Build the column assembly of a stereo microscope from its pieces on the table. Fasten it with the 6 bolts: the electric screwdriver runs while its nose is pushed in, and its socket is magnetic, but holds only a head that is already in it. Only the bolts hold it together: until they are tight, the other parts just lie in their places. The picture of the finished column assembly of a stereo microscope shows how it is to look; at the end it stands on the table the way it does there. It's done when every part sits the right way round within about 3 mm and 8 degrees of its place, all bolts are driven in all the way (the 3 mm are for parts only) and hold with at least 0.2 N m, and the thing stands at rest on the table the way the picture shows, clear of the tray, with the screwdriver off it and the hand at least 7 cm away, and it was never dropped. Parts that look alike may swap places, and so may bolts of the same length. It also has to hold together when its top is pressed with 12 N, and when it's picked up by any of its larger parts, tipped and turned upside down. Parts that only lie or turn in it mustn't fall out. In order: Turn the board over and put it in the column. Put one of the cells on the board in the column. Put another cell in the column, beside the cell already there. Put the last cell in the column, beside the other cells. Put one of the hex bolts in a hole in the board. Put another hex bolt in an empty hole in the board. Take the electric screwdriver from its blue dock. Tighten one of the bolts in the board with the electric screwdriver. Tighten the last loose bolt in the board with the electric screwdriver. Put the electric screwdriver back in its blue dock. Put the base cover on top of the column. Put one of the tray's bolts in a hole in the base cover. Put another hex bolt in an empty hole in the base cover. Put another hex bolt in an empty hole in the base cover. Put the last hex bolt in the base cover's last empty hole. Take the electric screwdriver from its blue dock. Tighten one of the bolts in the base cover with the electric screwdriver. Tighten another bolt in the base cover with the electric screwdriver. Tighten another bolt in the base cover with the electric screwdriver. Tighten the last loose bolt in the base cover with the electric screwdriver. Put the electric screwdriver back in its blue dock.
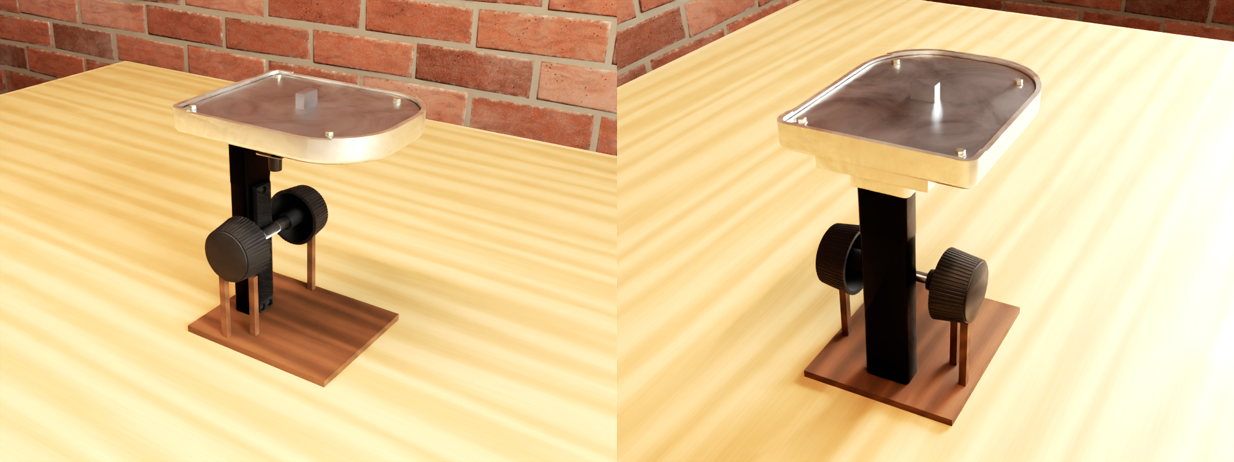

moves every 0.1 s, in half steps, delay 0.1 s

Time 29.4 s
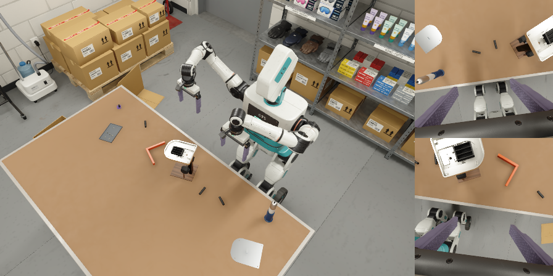C553 R474825556501600499427501568128e495777624 L532817469499600500427499568128e602775452

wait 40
R500492500 L500492500
R500478500e500478500 L500478500e500478500
R500464500e498462500 L500464500e500460498
R500454500e498450502 L500454500e502450498
R500446500e498444502 L500446500e500444498
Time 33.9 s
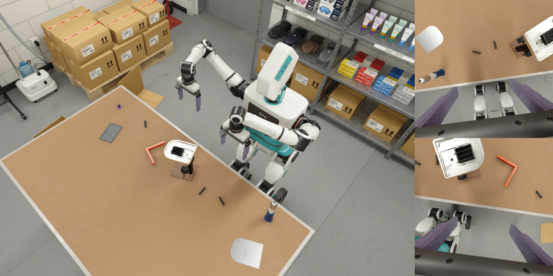C553 R474820556501600499427501568128e495773624 L532812469499600500427499568128e602770452

R500438500e498436502 L500438500e500436498
R500436500e496432503 L500436500e499432494
R500440500e493432505 L500440502e498432490
R500446500e489436508 L500446500e498436486
R500454500e487444508 L500454500e497442482
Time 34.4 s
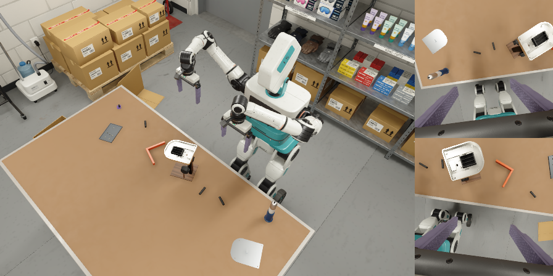C553 R474802556501600499427501568128e497755623 L532795469498600500427499568128e602752454

R500466500e485454508 L498466500e497452480
R500482500e485468508 L498482500e497468480
hold
hold
hold
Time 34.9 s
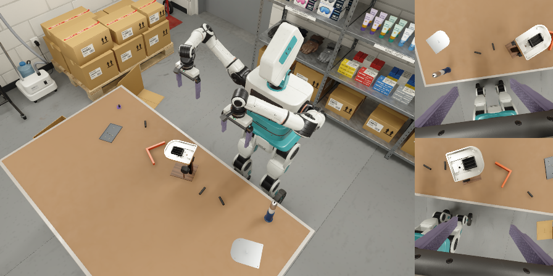C553 R474796556501600499427501568128e496749624 L532789469499600500427499568128e602746452

hold
hold
L500498500
hold
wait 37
R500500502 L498500500 B500500496
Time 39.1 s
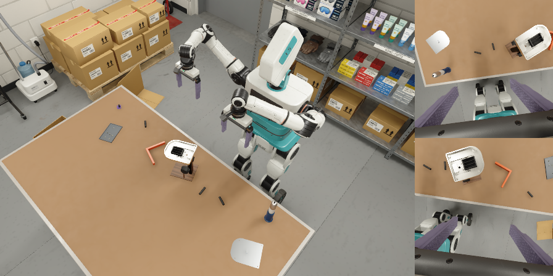C553 R474796556501600499427501568128e496749624 L532788469499600500427499568128e602746453

R500500510500502500500 L493500505500502500500 B500500488
R500500524500506500500 L486500512500506500500 B500500477
R501502534500508500500 L479500522500508500500 B500500466
R502502540500508500500 L475500524500508500500 B500500457
R504500540500508500500 L475500524500508500500 B500500449
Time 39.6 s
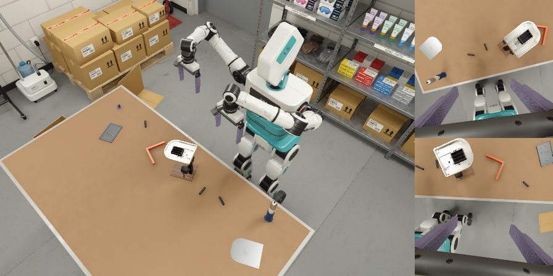C553 R475796571501600499436501577128e501752634 L522788478499600501436499577128e592746455

R506500536500508500500 L477500524498508500500 B500500441
R507500531500508500500 L481500523498508500500 B500500434
R509500529502506500500 L485500521500506500500 B500500429
R510500525502506500500 L489500518500506502500 B500500425
R509498517 L492500515500504502500 B500500422
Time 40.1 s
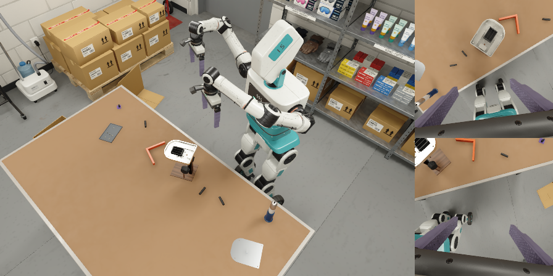C553 R486796610500600499463501593128e524760662 L502788506499600500463499593128e564747467

R506498513500504500500 L496500513500502500500 B500500421
R503500508 L499500506500502500500 B500500422
B500500424
R500500498502498498500 L501498496 B500500426
R497500494 L501498494500498500500 B500500430
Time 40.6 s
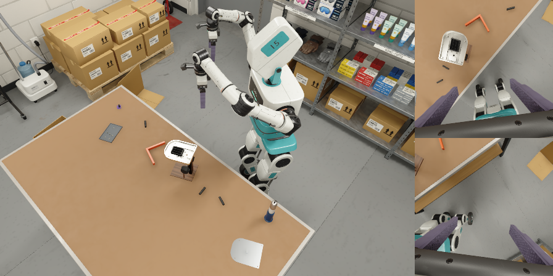C553 R509796643499600498494502600128e560763681 L492788540499600501494499600128e540747484

R490500489502498500500 L500500490500496500500 B500500436
R486498486500496500500 L501500484500496500500 B500500444
R481498483500494500500 L500500476502494500500 B500500452
R477500481500492500500 L500500472502494500500 B500500460
R474500478500492500500 L500500472500494500500 B500500470
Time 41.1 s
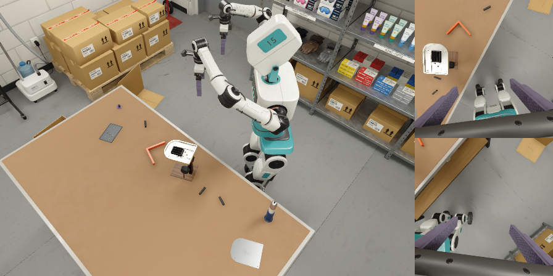C553 R528796659500600499512501599128e591757685 L491788560500600501513499599128e523747497

R472500478500492500500 L499500470500492500500 B500500480
R470500476500492500500 L499500466500490500500 B500500490
R470500476500492500500 L499500466500492500500 B503500494
R479500485 L499500478500494500500e505494479 B511500490
R496500499 L498502498500498500500 B521500479
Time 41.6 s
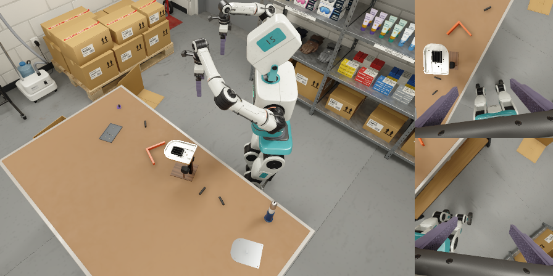C553 R524796657500600499511501599128e590750682 L489788558499600501511499599128e518747494

R512502514500504502500 L497502519500504500500 B531499468
R524502521500508500500 L499502531500508498500 B540498459
R527502520500508500500 L501502532498508498500 B548498452
R527502516500508500500 L502502528498508500500 B555498445
R524500510500506498500 L501502522500508500500 B560497439
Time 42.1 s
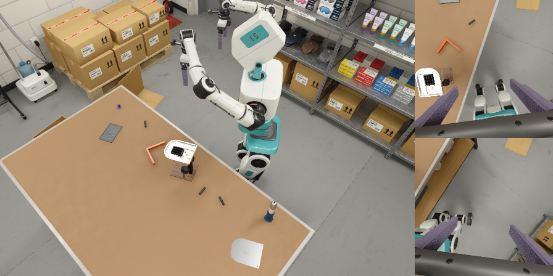C553 R525796675499600499532501595128e594756688 L470788586500600501532499595128e488747518

R522500509500506498500 L503500520500506500500 B564496435
R519502507 L505500517500504500500 B566496432
R515502506500504500500 L506500513 B567495431
R509500503 L503500508500502500500 B567495432
B565496434
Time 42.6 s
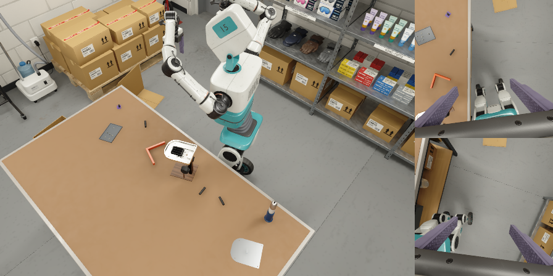C553 R527796696499600499556501583128e595760692 L450788625500600501556499583128e456747550

R496500501500498498500 L500500498 B561497438
R492498499 L497500492502498502500 B556497443
R488498498500496500500 L494498489502496502500 B549497449
R482500501500494500500 L492498487500494500500 B542498456
R478500501500494500500 L489498483500494500500 B534499465
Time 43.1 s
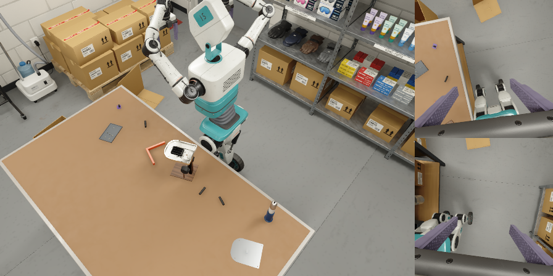C553 R527796716499600499572501569128e593757697 L436788663500600501572499569128e422747594

R472500500500494500500 L484500478500494500500 B525500475
R467498499502492500500 L482500475500492500500 B515500485
R464498500502492502500 L481498473500492500500
R466498501500492502500 L481498473500492500500 B500500503
R468498501500492500500 L482498475500492500500 B499500510
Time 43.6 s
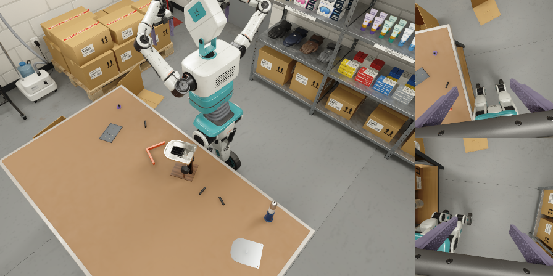C553 R519796721499600499570501571128e586750698 L430788666500600501571499570128e412747597

R467500499500492500500 L482500478500492500500 B500500516
R470502501500494500500 L483502482500494500500 B501500521
R474500500500494502500 L487500484500494500500e493494479 B501500527
R477498498500494502500 L489498483500494500500 B500500533
R477500498500496500500 L489500481500494500500 B500500539
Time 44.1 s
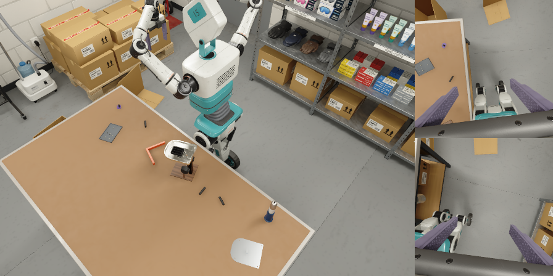C553 R500796721500600499559501581128e570746705 L420788653500600501559499581128e409746582

R475500496500496500500 L489500481500496500500 B500500545
R475500496500494500500 L489500481500496500500 B500500550
R479500495500494502500 L491500483500494500500 B500500554
R483500495500496502500 L496498485 B500500559
R483500495500496500500 L496500485500496500500 B500500563
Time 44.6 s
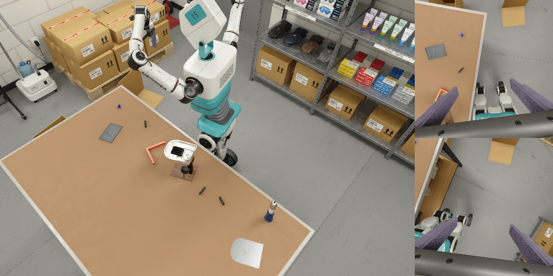C553 R469796713500600499538501593128e543743713 L409788628499600502538499592128e412747557

R483500493500496500500 L496500485500496498500 B500500567
R485500492 L496500485500496498500 B500500571
R487500492500496502500 L498500486500496500500 B500500574
R489500492 L500500488 B500500577
R491500493500498500500 L500500488498498500500 B500500579
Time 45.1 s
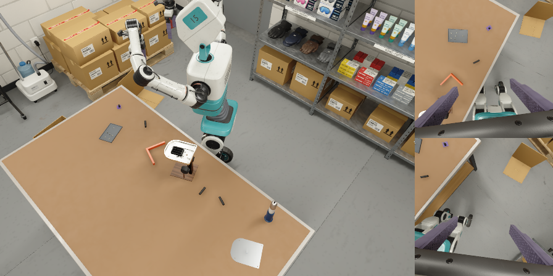C553 R435796694500600499507501600128e506741714 L403788595499600502508499600128e427747527

R491500493500498500500 L500500490 B500500581
R493500493 L501500492500498500500 B500500583
R495500495500498502500 L501498494500498500500 B500500584
R497498496 L501498496500498500500 B500500584
R500500498500498500500 L502500498 B500500584
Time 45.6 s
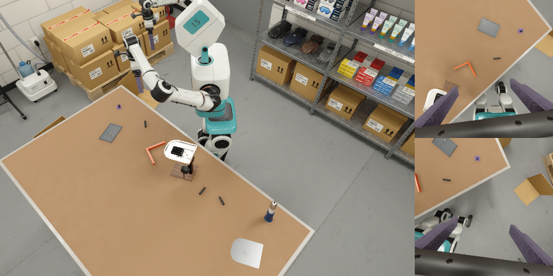C553 R409796666500600499477501597128e475740707 L408788561499600501478499598128e447747506

B500500584
R500500500 B500500584
B500500582
R501500504 L498500502 B500500580
R503500506500502500500 L497500505 B500500578
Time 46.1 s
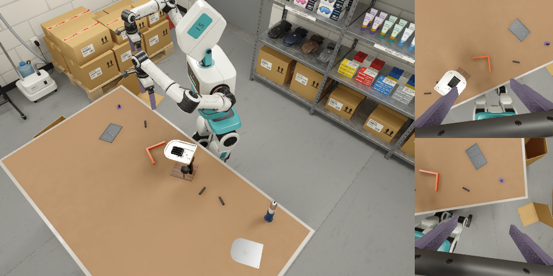C553 R392796629501600499447501585128e441740689 L424788530499600501448499586128e478747489

R503500508 L495500507500502500500 B500500576
R502500510500502500500 L495500507 B500500573
R500500512 L495500507500502500500 B500500569
R500500512498504500500 L493498507500504500500 B500500566
R500500514 L491498509 B500500562
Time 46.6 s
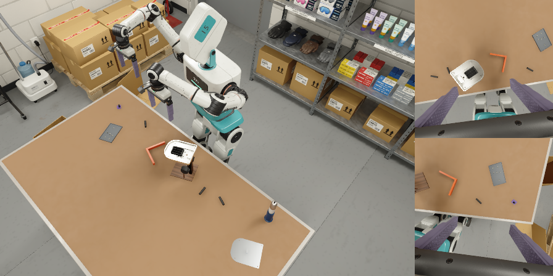C553 R387796594501600499426501567128e414741662 L446788507498600500426499568128e513747485

R501500516500504502500 L489500510500504500500 B500500557
R499500518500504500500 L487500508 B500500552
R499500518500504500500 L485500508500504500500 B500500547
R497500519500504500500 L485500510500504498500 B500500542
R497500521500504500500 L485500510498504498500 B500500537
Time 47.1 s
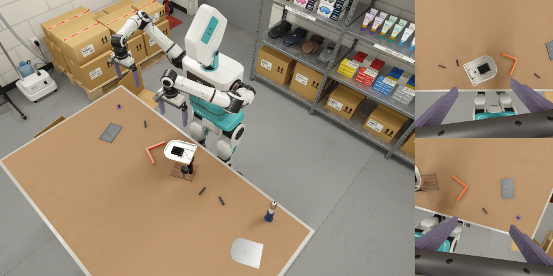C553 R388796575501600499417501556128e405743648 L459788499498600500417499556128e528747487

R497500521500506500500 L485500508498504500500 B500500531
R495500521500506500500 L483500509500506502500 B500500525
R496500523500504500500 L481502509500506500500 B500500519
R496500525500504500500 L481500509500506500500 B500500513
R494500525500506500500 L481500509500506500500 B500500507
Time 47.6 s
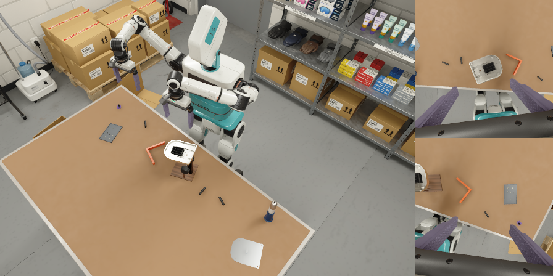C553 R389796569501600499414501551128e399745641 L464788496499600500414499552128e535747491

R496500523500506500500 L481500509e484494513
R497500521500504500500 L483500509500504500500
R496500515500504500500 L489500508500504500500
R497500507 L494500503
R500500502
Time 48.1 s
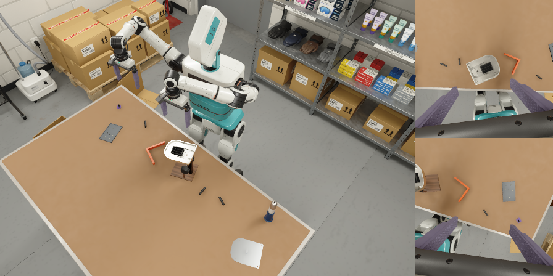C553 R388796573501600499416501554128e398749645 L461788498499600500416499555128e532746494

L500500500
hold
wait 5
R498500500500502500500
R492502503500506500500
R487504506498510500500
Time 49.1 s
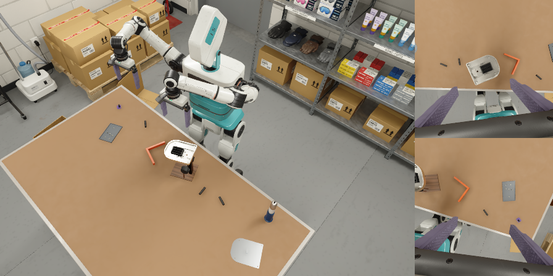C553 R388796573501600499417501555128e398749645 L461788498499600500416499555128e532746494

R481504509496514501500e504502514
R476506512496520503500
R470506515496524503500e507502517
R463510520496528501500
R459512523496532501500e507508521
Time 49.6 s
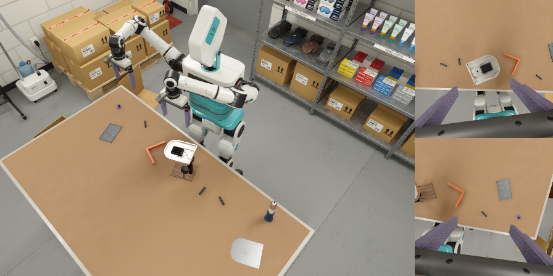C553 R383797576499600496426502567128e399750648 L461788498499600500416499555128e532746494

R456516527496536501500e512506524
R452516532494540501500e510508527
R449522534494542501500e509514529
R445526539494544501500e509518529
R446532543494546499500e509520529
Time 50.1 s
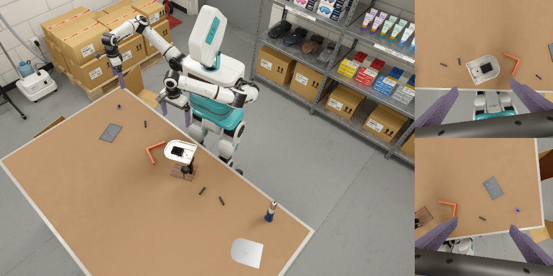C553 R369803585497600491458507590128e401755657 L461788498499600500416499555128e532746494

R447536547494548499500
R447542551496550499500
R448548553495550497500
R452554554495550497500
R456558554495550497500e508524525
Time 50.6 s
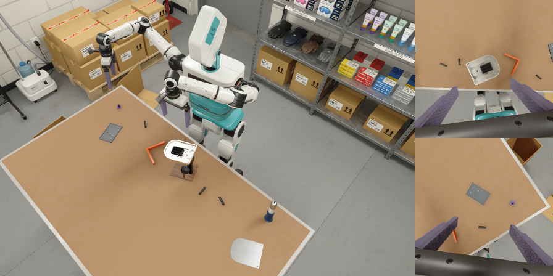C553 R356813597495599487499513599128e403761664 L461788498499600500416499555128e532746494

R460564553497550494500e503530522
R464570552499548492500e501536520
R467574550499548494500e501536518
R473576545499546494500e501538516
R478578542501544494500e500538512
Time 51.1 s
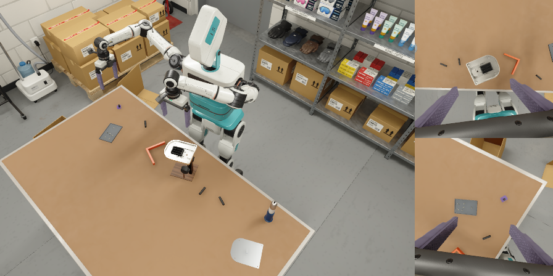C553 R344833612494599486549515586128e404772671 L461788498499600500416499555128e532746494

R484580539501540494500e498536511
R488580536503538493500e497536509
R491576532503536493500e497534505
R494576527503534493500e496534503
R498572523503530495500e496532501
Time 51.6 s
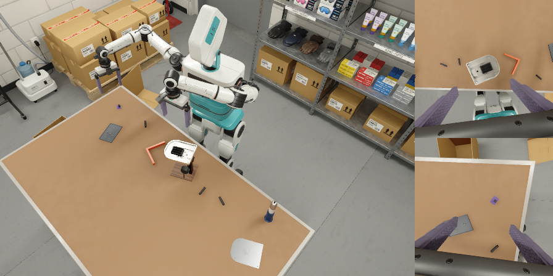C553 R341853622496599489576510565128e403780672 L461788498499600500416499555128e532746494

R499568520506528497500e494528499
R501564518506526497500e493526497
R500558514504522497500e493522495
R502554514506520497500e493524495 Le500498498
R502546512506518497500
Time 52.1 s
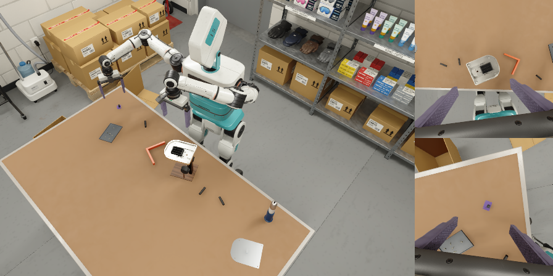C553 R340873627499600494591504541128e401789672 L461789498499600500416499555128e532747494

R501542508504516499500e493514495
R504538510504514499500
R501530506504512499500e497514496
R501526506504510499500 Le502494498
R501520504502506500500e498510498
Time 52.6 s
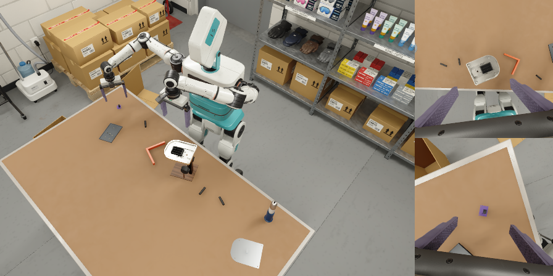C553 R341883630500600499596501528128e399791670 L461789498499600500416499555128e531747494

R501514504502504502500 Le501494496
R501510504502504502500e502514502
Le504492497
Re502510502
Le501492496
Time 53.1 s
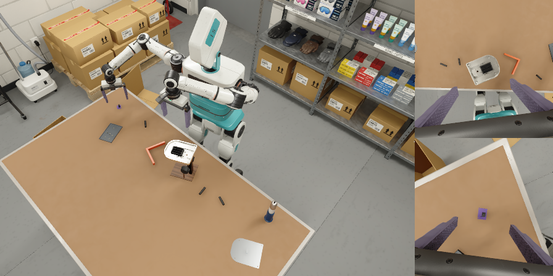C553 R341885630499600500597501525128e399792670 L461788498499600500416499555128e532747494

Re502510502
Le502494498
Re502510502
R500500500500500500460
R502506500500500498460
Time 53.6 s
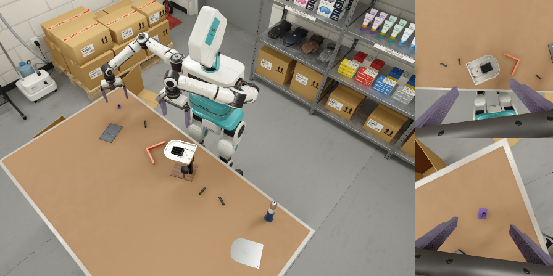C553 R341886630499600500597501525128e400794670 L461789498499600500416499555128e531748495

R502508500500500498460
R502520500
R500526500500500500460
R498528500500500500460
R498528502500500500460
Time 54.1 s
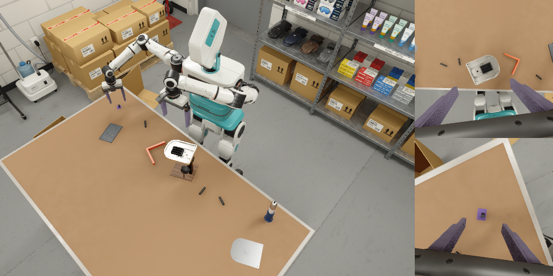C553 R341890630500600500597500525086e398794668 L461788498499600500416499555128e531748495

R500522500500500500471
R502514500
R500508500
hold
hold
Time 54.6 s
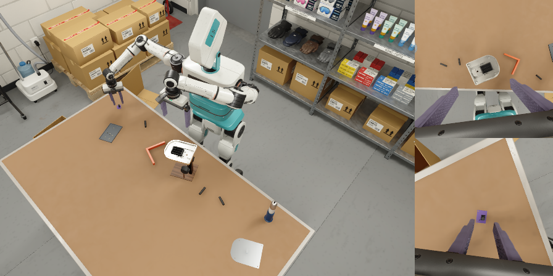C553 R341895630500600500597500525046e397794667 L461788498499600500416499555128e531748495

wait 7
R500502500500500500503
R496508501
R494516503500498500500
R493522505
R493526507500498500495
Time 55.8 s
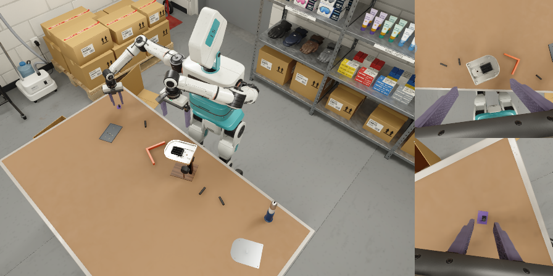C553 R340897631500600500597500526049e396794666 L461788498499600500416499555128e531748495

R493528505
R496526503
R500524500500498502505
R500520498
R500516500500500500500
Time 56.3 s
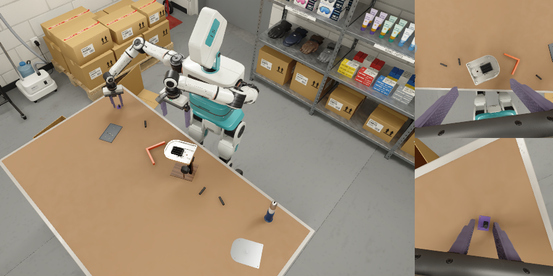C553 R339904631500600500596500527044e393796662 L461788498499600500416499555128e531748495

R500512500
hold
R502504500
hold
hold
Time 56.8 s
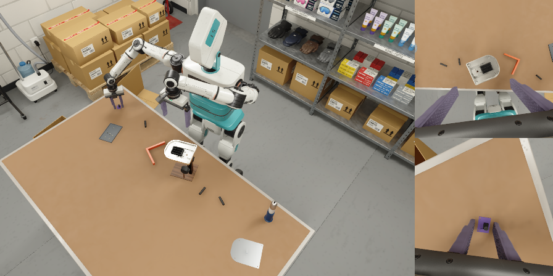C553 R339906632499600500596501527044e393796662 L461788498499600500416499555128e531748495

hold
R502504500500500498460
R502504500500500498460
R502504500500500498460
R502504500500500498460
R502504502500500500490
R504504501500500500490
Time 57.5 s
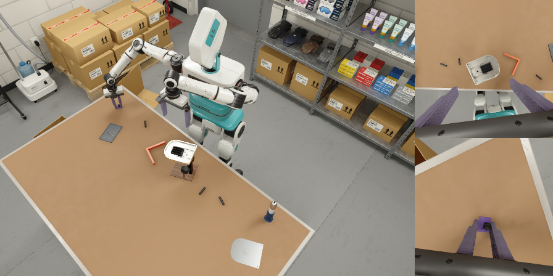C553 R339906631499600500596501526028e393796662 L461788498499600500416499555128e531748495

R504504501502500498490
hold
hold
hold
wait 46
R502502502 L498502500500498500460
